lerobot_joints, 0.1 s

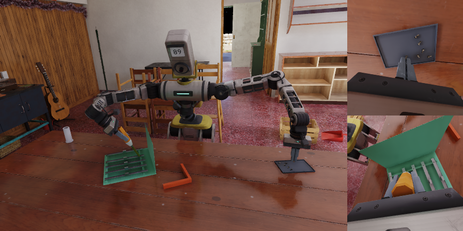R joints 86 57 -81 82 -52 96 96, 436 -235 908, -29 57 -77, 91 41 -4, 33. L joints 2 106 -31 86 -71 63 -21, 315 589 789, 1 0 -100, -13 -99 0, 2. Torso joints 297. Base. Camera 1347 304 1417, -89 -27 -37, -26 96 -6
{"right_j1.pos": 86.0, "right_j2.pos": 56.7, "right_j3.pos": -80.9, "right_j4.pos": 82.5, "right_j5.pos": -52.4, "right_j6.pos": 95.6, "right_j7.pos": 96.0, "right_grip.pos": 30, "left_j1.pos": 1.9, "left_j2.pos": 105.5, "left_j3.pos": -31.1, "left_j4.pos": 86.1, "left_j5.pos": -70.5, "left_j6.pos": 62.9, "left_j7.pos": -20.5, "left_grip.pos": 2, "t1.pos": 296.9, "forward.pos": 0.0, "left.pos": 0.0, "turn_left.pos": 0.0}

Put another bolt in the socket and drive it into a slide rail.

{"right_j1.pos": 86.1, "right_j2.pos": 56.7, "right_j3.pos": -80.9, "right_j4.pos": 82.4, "right_j5.pos": -52.3, "right_j6.pos": 95.7, "right_j7.pos": 96.0, "right_grip.pos": 21, "left_j1.pos": 6.3, "left_j2.pos": 109.7, "left_j3.pos": -35.1, "left_j4.pos": 95.2, "left_j5.pos": -68.9, "left_j6.pos": 58.1, "left_j7.pos": -20.8, "left_grip.pos": 0, "t1.pos": 297.0, "forward.pos": 0.0, "left.pos": 0.0, "turn_left.pos": 0.0}
